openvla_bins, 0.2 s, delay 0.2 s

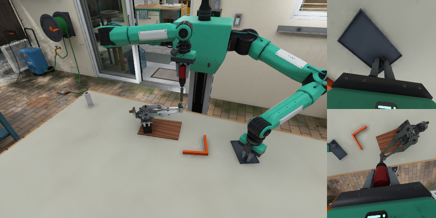R 97 -173 878, 3 79 61, -93 -20 31, 37. L 418 244 873, 2 80 60, 61 47 -64, 16. Base. Camera 1510, -3 -79 -61

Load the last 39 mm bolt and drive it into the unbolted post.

128 129 128 128 128 128 0 128 128 128 128 128 128 0 128 128 128
